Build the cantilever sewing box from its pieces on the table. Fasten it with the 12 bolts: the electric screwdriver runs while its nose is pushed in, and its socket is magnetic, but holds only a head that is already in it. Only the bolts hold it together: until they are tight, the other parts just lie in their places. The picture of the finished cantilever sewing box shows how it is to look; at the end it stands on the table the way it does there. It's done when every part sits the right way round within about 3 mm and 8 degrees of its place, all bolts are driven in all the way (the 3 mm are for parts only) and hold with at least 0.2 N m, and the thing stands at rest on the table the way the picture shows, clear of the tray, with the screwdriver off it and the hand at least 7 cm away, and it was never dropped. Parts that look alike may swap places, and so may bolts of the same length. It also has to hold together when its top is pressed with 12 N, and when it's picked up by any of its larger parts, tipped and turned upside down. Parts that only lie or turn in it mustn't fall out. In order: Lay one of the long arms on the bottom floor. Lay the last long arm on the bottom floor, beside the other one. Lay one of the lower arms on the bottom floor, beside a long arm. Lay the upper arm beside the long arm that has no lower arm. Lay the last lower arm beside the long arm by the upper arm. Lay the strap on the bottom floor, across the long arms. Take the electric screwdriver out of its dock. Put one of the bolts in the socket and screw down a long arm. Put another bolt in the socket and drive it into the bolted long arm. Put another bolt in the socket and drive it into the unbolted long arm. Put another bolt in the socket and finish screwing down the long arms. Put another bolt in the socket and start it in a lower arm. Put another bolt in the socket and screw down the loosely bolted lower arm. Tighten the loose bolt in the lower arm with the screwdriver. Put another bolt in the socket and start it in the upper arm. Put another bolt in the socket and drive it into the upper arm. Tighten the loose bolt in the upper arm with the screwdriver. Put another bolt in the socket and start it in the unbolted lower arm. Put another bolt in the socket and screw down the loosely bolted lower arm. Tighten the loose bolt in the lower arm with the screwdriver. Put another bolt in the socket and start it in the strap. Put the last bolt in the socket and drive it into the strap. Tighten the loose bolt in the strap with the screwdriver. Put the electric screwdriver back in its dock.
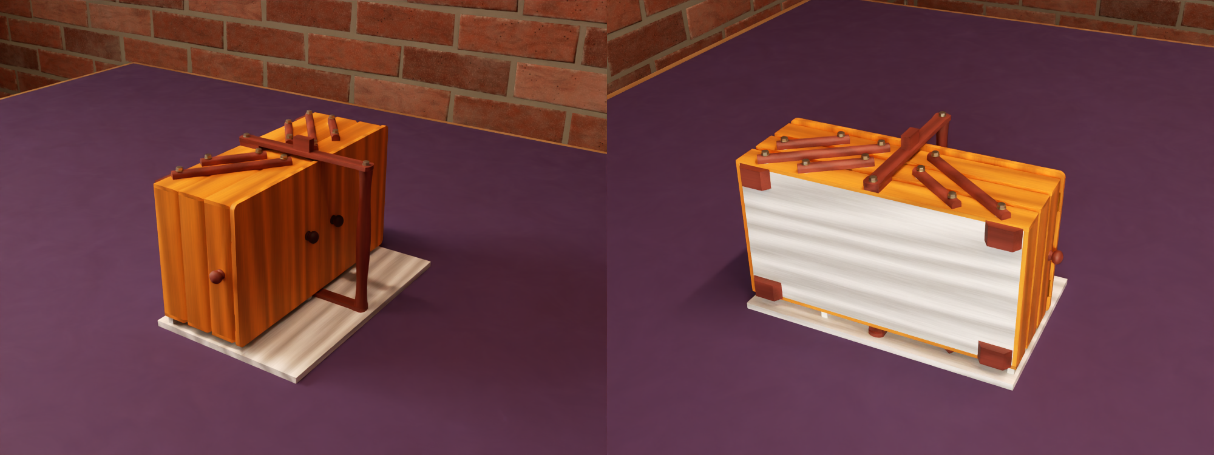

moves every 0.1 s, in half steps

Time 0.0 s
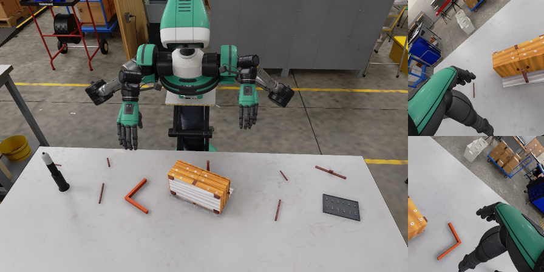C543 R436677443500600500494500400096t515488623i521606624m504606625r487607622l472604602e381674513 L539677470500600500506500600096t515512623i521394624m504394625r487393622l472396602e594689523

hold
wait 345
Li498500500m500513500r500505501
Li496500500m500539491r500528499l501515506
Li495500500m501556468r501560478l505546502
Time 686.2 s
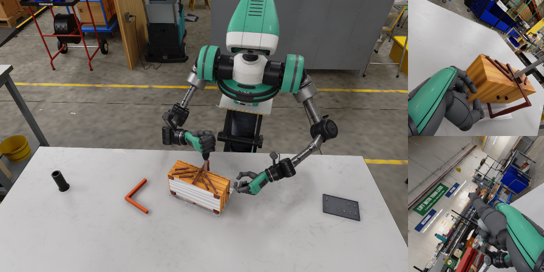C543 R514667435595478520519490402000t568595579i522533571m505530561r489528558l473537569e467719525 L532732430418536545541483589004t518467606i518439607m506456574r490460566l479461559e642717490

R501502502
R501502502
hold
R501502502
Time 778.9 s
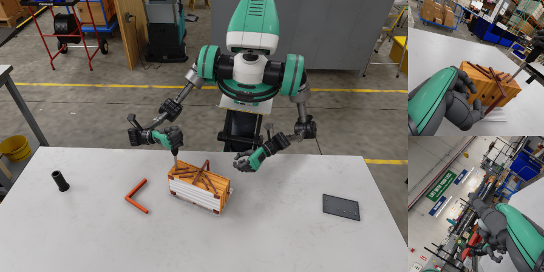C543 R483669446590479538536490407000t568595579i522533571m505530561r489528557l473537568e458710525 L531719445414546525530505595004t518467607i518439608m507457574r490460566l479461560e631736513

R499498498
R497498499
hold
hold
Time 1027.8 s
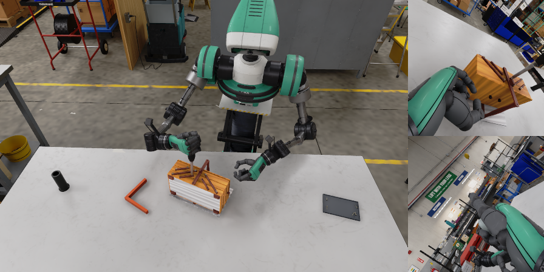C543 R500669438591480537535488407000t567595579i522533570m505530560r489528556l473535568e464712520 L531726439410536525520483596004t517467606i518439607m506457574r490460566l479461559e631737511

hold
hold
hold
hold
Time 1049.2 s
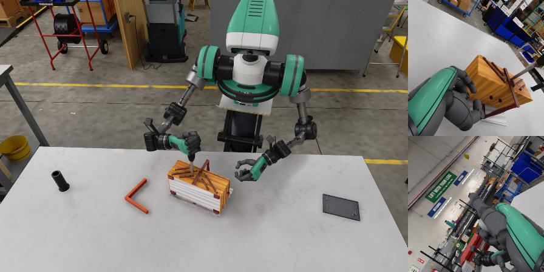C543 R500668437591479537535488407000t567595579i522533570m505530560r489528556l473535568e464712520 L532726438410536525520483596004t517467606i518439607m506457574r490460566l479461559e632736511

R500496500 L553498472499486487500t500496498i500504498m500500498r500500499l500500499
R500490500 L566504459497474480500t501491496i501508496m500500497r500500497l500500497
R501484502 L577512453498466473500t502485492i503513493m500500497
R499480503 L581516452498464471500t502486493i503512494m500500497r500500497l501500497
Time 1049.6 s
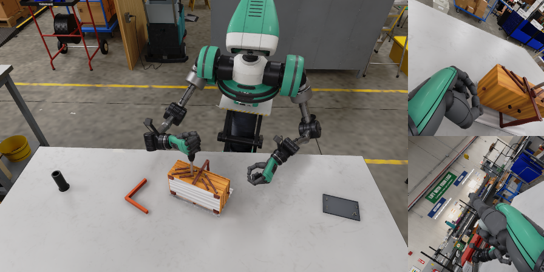C543 R500667437591478537535488407000t567595579i522533570m505530560r489528556l473535568e464712519 L545727430413548510502482598000t518459602i520447603m507457572r490460563l479461557e637734512

R499486503 L586514452497462469500t502487493i502511494m500500497r500500497l501499498
R501486502 L587514458498462471500i501511495m500500497l501499498
R504482502 L590516463501464471500t503483489i503516491m500500497r500500497l500500498
R520478506 L593516471504464472500t503481487i504517489m500500497l500500498
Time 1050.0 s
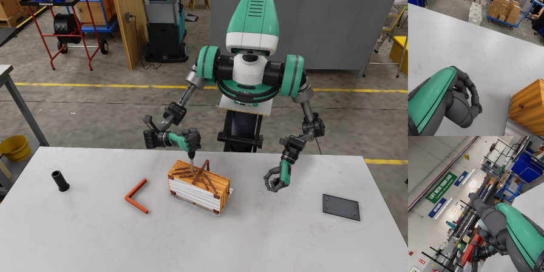C543 R500664437591478537535488407000t567595579i522533570m505530560r489528556l473535568e464711519 L564731420425565489473485595000t518458604i520447605m507457568r491460560l479460554e641733512

R543478513 L596514476505466471500t504480485i504518487m500500497r500499497l500500498
R566480520500498500500 L597514482507466472500t504479485i504519487m500500497l500499498
R580482526 L599518489508468474500r499499498
R585482527e511520510 L597520494509468476500t504478484i505519486m500499498r499499499l500499499e528486504
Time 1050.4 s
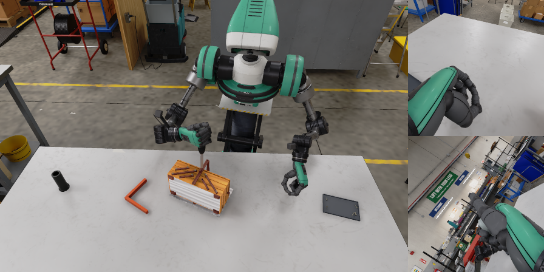C543 R512660441590478537536488407000t567595579i522533570m505530560r489528556l473535568e466715520 L585735416443578476449489585000t518458605i519448607m507457564r490459557l479460552e645731513

R588482528498498501500 L599520500510468475500t504478483i505520485l500499499
R588480528 L599522507513466475500i505520484m500499499r500499499
R587478526500498500500 L597524513514466477500t504478482r500498499
R587480526 L594528519515468479500t504477482
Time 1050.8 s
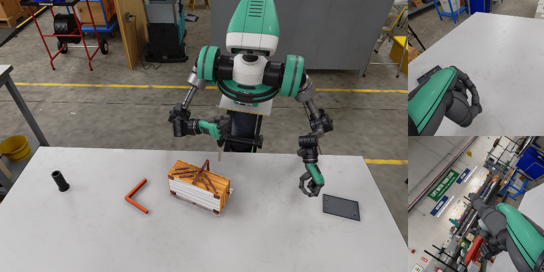C543 R530656447590478539537488408000t567595579i522533570m505530560r489528556l473535568e469718521 L606739417462588471429492570000t518457606i519448607m507455563r490458556l478459551e650728514

R590482527 L593530525517468478500
R584482526 L592530528518468480500i505521484e523486511
R572484521501498502500 L592530530518468480500
R553490517 L583532528516472481500
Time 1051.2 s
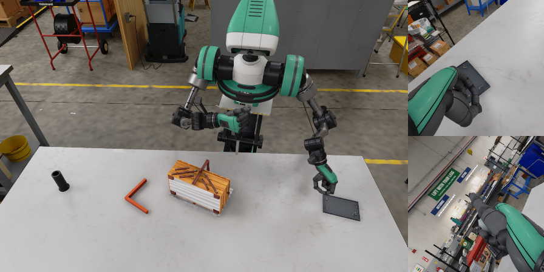C543 R547653452589478539538488408000t567595579i522533570m505530560r489528556l473535567e473719519 L626746422482595476414496551000t517457606i519448607m507455563r490457556l478459551e655725517

R531500512 L569536524514476484500i505521483
R512504504 L545536517510482489500
L520532506
L504524502
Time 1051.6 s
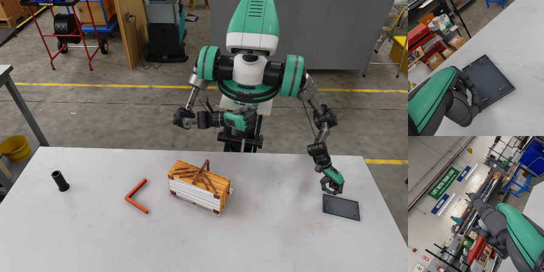C543 R551653453589478540538489408000t567595579i522533570m505530560r489528556l473535567e474720519 L637753426492598481408500540000t518457606i519448607m507455563r490457556l478459551e656725520

hold
hold
hold
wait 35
L500502500
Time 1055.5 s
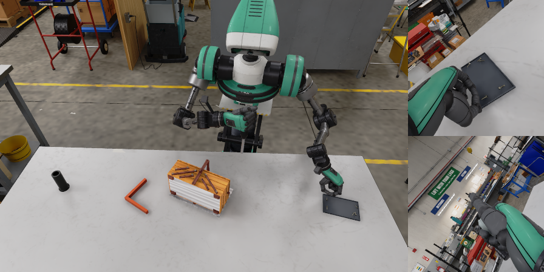C543 R551653453589478540538489408000t567595579i522533570m505530560r489528556l473535567e474719519 L636755426492598481408500540000t518457606i519448607m507455563r490457556l478459551e656726520

L500510496
L499518494
L496522493
L497522495
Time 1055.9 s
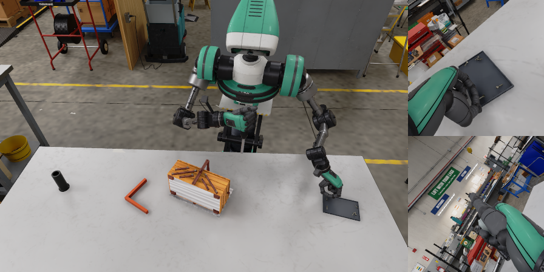C543 R551653453589478540538489408000t567595579i522533570m505530560r489528556l473535567e474719519 L636758425492598481408500540000t518457606i519448607m507455563r490457556l478459551e655726520

L498516497
L500510500500498500500
L497504499500488500500e493502488
L495502496500478500500
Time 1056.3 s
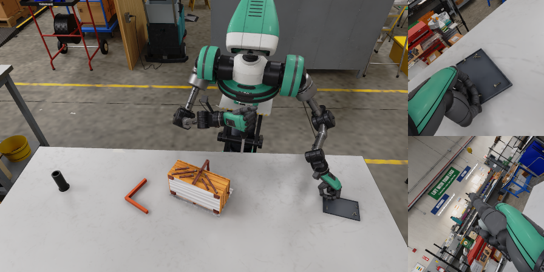C543 R551653453589478540538489408000t567595579i522533570m505530560r489528556l473535567e474719519 L636760424492598481407500537000t517457606i519448607m507455563r490457556l478459551e654727519

L495502491500468500500
L495502491500462500500
L495502491500458500500
L496502493500458500500
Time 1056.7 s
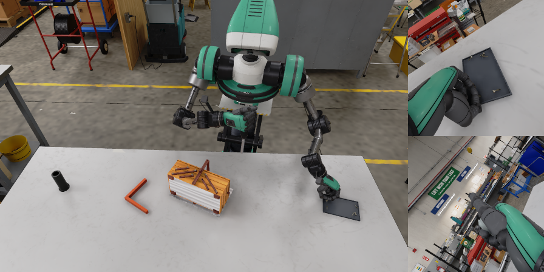C543 R551653453589478540538489408000t567595579i522533570m505530560r489528556l473535567e474720519 L635760423498598479401500512000t517457606i519448607m507455563r490457556l478459551e646730512

R501498502 L497502495500458500500
L498502492500458500500e447510464
L499500491500456500500e403526473
L500500493500456500500e369532478
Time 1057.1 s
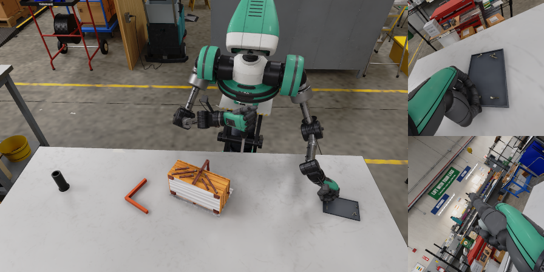C543 R552653453589478540538489408000t567595579i522533570m505530560r489528556l473535567e474720519 L635760421504598479402500482000t517457606i519448607m507455563r490457556l478459551e633733506

L498502497502456499500e369518475
L498502497502456499500e391500468
R501498502498500501500 L500502496501456497500e410486464
L501502494499456498500e424476460
